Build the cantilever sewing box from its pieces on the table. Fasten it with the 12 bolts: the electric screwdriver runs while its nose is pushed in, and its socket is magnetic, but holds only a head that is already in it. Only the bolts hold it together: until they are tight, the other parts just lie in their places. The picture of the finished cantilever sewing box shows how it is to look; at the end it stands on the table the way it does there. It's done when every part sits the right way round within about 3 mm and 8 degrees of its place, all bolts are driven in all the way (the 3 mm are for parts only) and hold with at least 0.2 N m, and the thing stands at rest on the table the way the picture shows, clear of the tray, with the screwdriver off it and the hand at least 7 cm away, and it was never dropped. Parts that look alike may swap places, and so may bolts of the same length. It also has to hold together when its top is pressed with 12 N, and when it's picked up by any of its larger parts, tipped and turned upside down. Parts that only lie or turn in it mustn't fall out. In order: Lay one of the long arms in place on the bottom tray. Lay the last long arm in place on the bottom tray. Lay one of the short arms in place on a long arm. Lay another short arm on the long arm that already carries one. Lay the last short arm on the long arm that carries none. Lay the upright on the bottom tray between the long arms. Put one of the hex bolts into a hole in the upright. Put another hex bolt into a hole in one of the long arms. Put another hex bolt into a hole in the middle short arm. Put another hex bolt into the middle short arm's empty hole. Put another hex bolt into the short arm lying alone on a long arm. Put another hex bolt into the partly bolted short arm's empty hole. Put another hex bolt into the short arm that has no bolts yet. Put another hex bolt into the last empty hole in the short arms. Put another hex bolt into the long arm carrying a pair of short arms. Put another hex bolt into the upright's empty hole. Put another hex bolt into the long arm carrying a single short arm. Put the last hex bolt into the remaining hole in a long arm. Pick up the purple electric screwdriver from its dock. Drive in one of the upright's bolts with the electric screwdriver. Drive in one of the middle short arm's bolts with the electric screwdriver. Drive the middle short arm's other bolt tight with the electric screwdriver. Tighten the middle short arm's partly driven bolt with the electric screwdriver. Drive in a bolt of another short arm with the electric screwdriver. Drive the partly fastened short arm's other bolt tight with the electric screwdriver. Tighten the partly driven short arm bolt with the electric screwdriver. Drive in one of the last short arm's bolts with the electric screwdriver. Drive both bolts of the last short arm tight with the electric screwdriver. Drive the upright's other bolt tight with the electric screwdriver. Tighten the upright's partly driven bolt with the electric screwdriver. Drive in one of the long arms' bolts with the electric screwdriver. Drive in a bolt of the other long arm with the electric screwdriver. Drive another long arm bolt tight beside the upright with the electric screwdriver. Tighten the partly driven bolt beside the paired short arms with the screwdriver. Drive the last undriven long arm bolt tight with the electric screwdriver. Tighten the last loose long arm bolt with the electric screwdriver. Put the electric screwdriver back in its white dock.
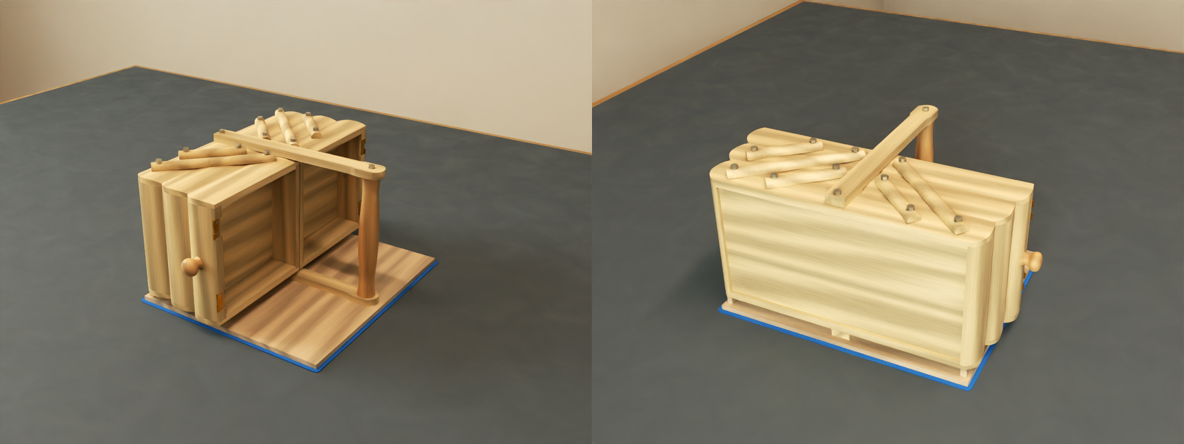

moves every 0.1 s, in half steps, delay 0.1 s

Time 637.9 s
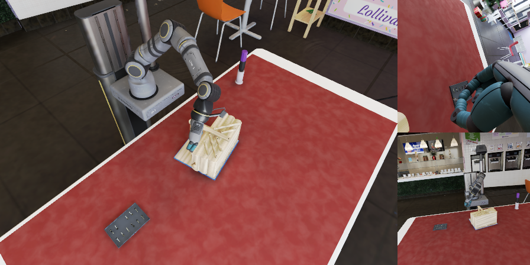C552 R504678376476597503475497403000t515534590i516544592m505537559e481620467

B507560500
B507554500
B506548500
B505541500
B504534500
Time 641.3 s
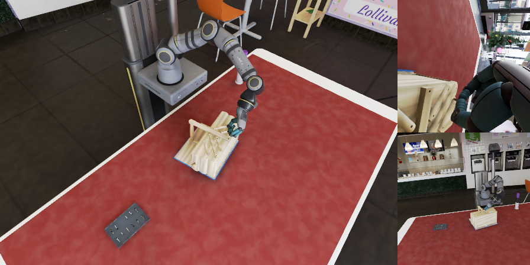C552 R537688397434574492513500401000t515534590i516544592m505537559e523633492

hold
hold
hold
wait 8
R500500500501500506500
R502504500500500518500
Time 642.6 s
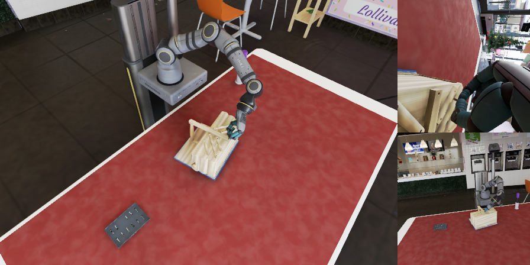C552 R537691397433574491513500401000t515534590i516544592m505537559e523634492

R506506499497500530500
R506508499496500536500
R506508499495500538500
R504508501495500540500
R504510501495498540500
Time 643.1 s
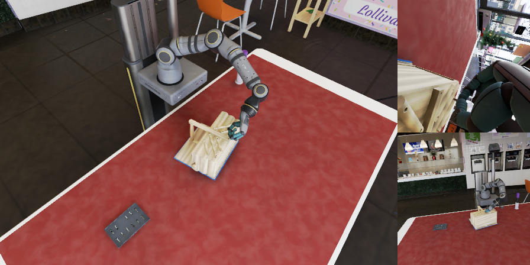C552 R538691397419558490513500401000t515534590i516544592m505537559e527642490

R506512501495500538500
R504514499497500530500
R502518499498500518500
R499516498
R498510500500500502500
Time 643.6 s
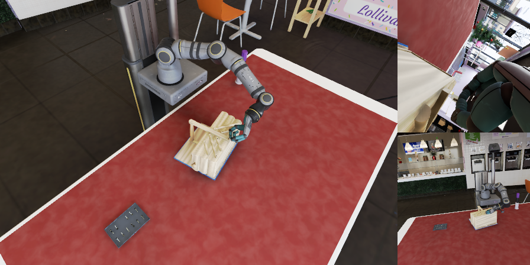C552 R539694397407535488513500401000t515534590i516544592m505537559e530654487

hold
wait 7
R499500498
R499502498
R498504500
hold
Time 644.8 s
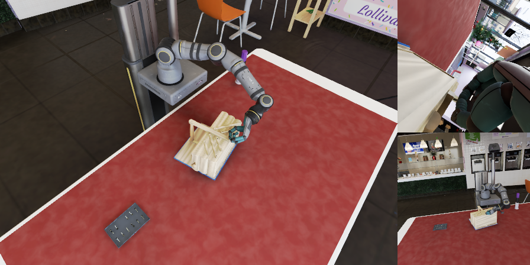C552 R539695397407534488513500401000t515534590i516544592m505537559e530655487

hold
hold
hold
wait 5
R499500498
R499502498
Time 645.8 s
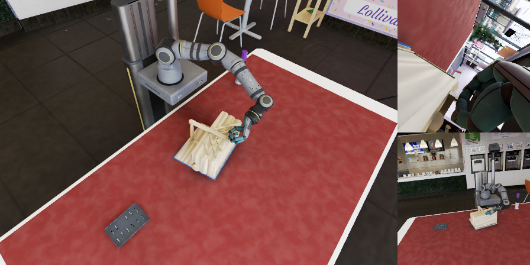C552 R539695397407534488513500401000t515534590i516544592m505537559e530655487

R499504498
hold
hold
hold
hold
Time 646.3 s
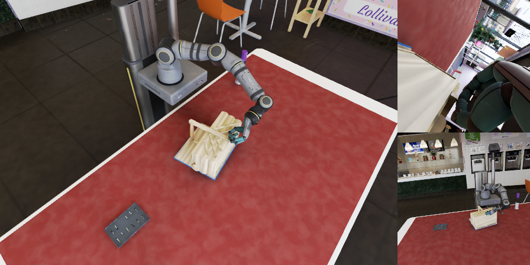C552 R539696397407534488513500401000t515534590i516544592m505537559e530656487

hold
hold
hold
hold
hold
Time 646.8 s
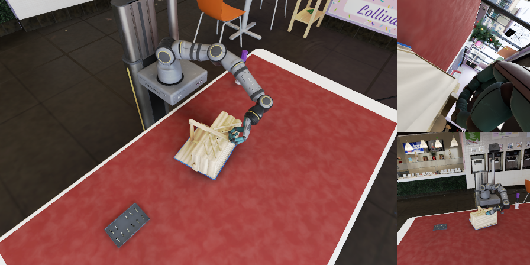C552 R539696397407534488513500401000t515534590i516544592m505537559e530656487

hold
Rt500501500
Rt500499500i500501500
hold
Rt500498500i500502500
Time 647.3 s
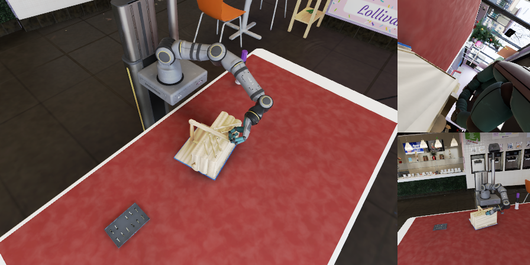C552 R539696397407534488513500401000t515534590i516545592m505537559e530656487

Rt500495500i499506500m500500501
Rm500500502
hold
Rm500500502
hold
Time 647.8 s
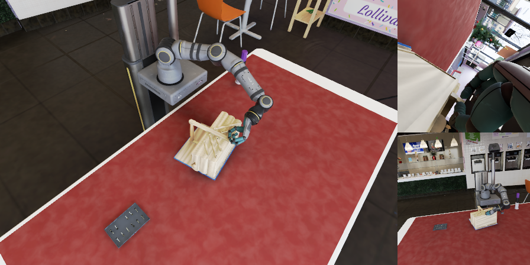C552 R539696397407534488513500401002t514529590i515550592m505537560e530656487

Rm500500501
Rm500500501
hold
hold
hold
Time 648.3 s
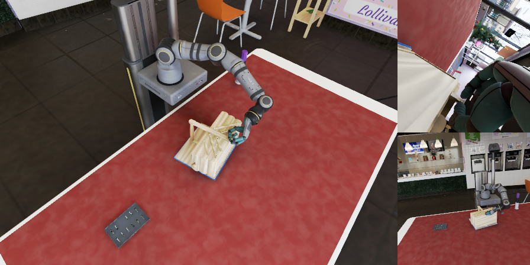C552 R539696397407534488513500401003t514528590i515551592m505537562e530656487

hold
hold
hold
hold
hold
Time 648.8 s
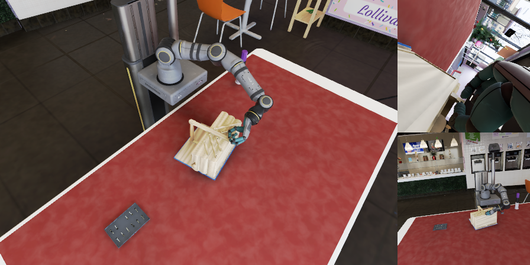C552 R539696397407534488513500401003t514528590i515551592m505537562e530656487

hold
hold
hold
hold
hold
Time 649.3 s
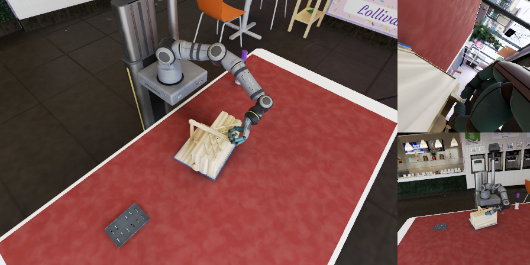C552 R539696397407534488513500401003t514528590i515551592m505537562e530656487

hold
hold
hold
hold
hold
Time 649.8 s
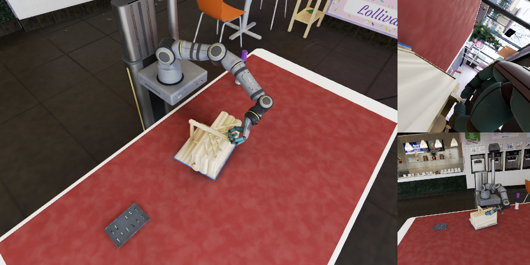C552 R539696397407534488513500401003t514528590i515551592m505537562e530656487

hold
hold
hold
hold
hold
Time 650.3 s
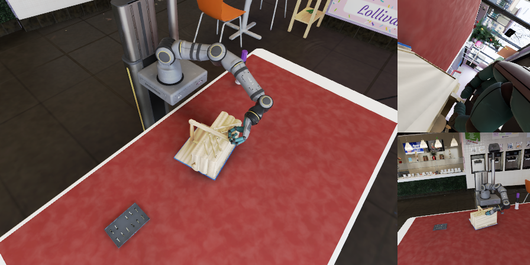C552 R539696397407534488513500401003t514528590i515551592m505537562e530656487

hold
hold
hold
hold
hold
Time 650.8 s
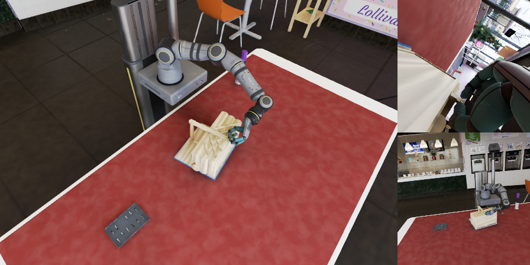C552 R539696397407534488513500401003t514528590i515551592m505537562e530656487

hold
hold
hold
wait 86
R502498500
R510496502
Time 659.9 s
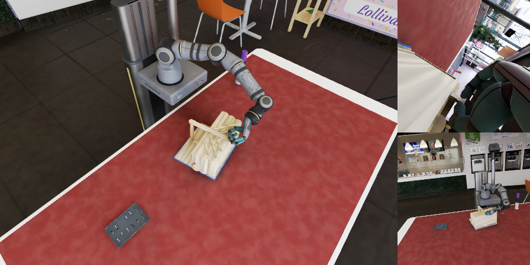C552 R539696397407534488513500401003t514528590i515551592m505537562e530656487

R518490504
R520478503
R518466500
R514464501
R510470502
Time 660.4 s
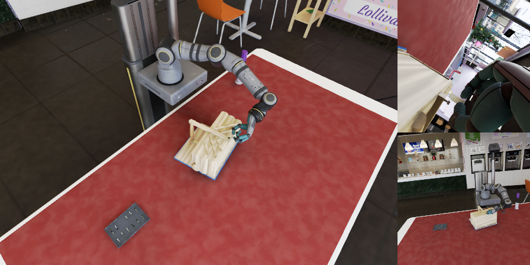C552 R543692398407534487513500401003t514528590i515551592m505537562e529656485

R506482501
hold
hold
hold
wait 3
B501496500
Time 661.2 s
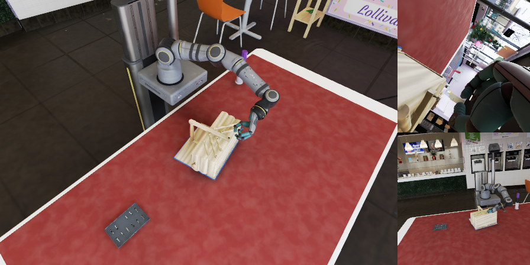C552 R544689398407534488513500401003t514528590i515551592m505537562e529655485

B503489500
B505479500
B507470500
B509461500
B511453500
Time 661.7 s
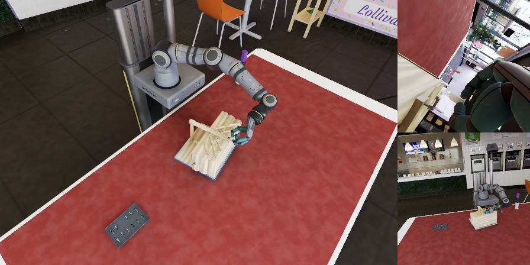C552 R539689389407534487513500401003t514528590i515551592m505537562e525655478

B513446500
B514440500
B515435500
B516432500
B517430499
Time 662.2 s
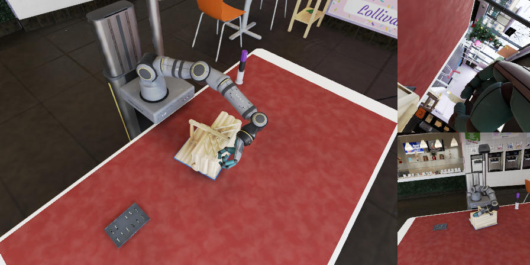C552 R524689362407534488513500401003t514528590i515551592m505537562e511655452

B517430499
B516431500
B516434500
B515437500
B514442500
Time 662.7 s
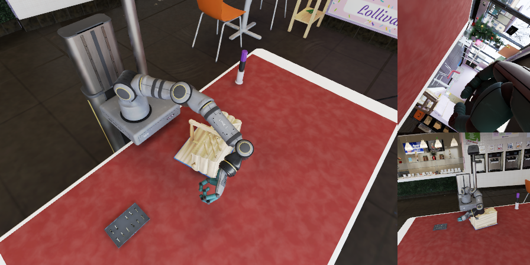C552 R506689330407534488513500401003t514528590i515551592m505537562e493655419

B512448500
B510456500
B508464500
B507473500
B505482500
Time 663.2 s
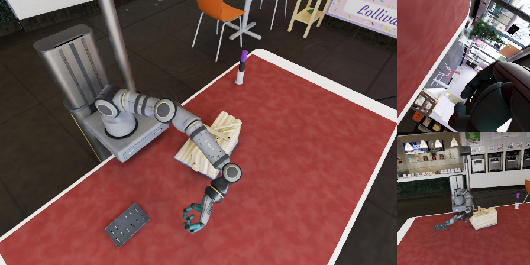C552 R494689308407534488513500401003t514528590i515551592m505537562e480655396

hold
hold
hold
hold
hold
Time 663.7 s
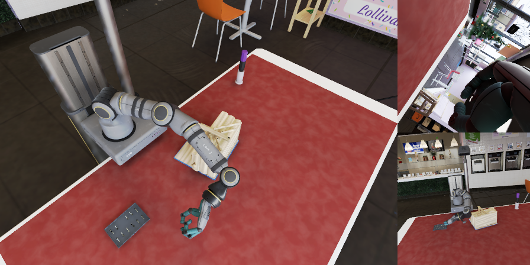C552 R493689306407534488513500401003t514528590i515551592m505537562e478655392

hold
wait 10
R494492499501500494500
R488480499504500484500
R475474500505500468500
R462480503510500451500i500499500
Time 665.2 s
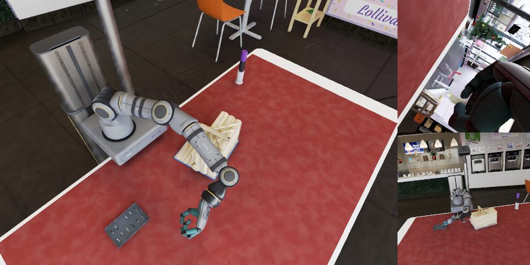C552 R492688306408538488513500401003t514528590i515551592m505537562e478653393

R449490506515490438500t500501500i500499499
R438502508520474433500t500502500i500498499m500500499
R431512512524458432500m500500498
R427522514528450435500m500500497
R433526513528450443500i500499500
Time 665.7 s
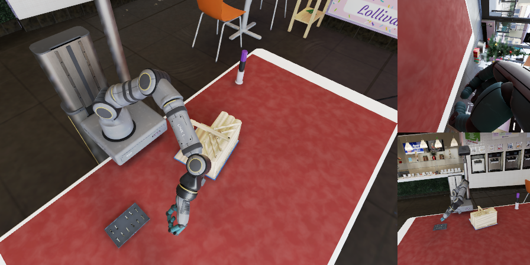C552 R482687307435575485527504404001t515530590i515549591m505537561e467625403

R442524509528454453500i500499500
R451520507526456461500i500499500m500500499e377448454
R454516503524458467500t500501500i500499500
R454516502523460473500i500499500
R454518502524460475500t500500501i500500501m500500502e425496453
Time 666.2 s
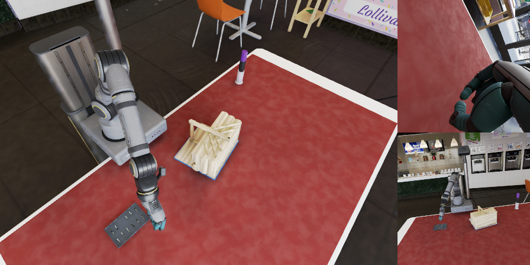C552 R470694310472595487562507422000t515530590i515548591m506537558e439607397

R454522502528456476500
R452532503535444473500
R444538503541434475500m500500502
R438546502544426478500
R434550503543422483500
